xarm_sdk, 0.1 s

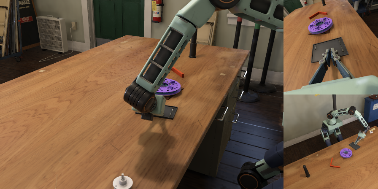R 510 120 24, 14 -81 -57, -99 -17 0, 6. Base. Camera 156 946 509, 41 -81 -42, -89 -46 1
arm.set_servo_cartesian([509.7, 119.7, 24.0, -179.9, -55.1, -80.2])
arm.set_gripper_position(34)
base.move(0.0, 0.0, 0.0)

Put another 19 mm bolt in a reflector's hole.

arm.set_servo_cartesian([509.7, 119.7, 29.0, -180.0, -55.0, -80.1])
arm.set_gripper_position(20)
base.move(0.0, 0.2, 0.0)
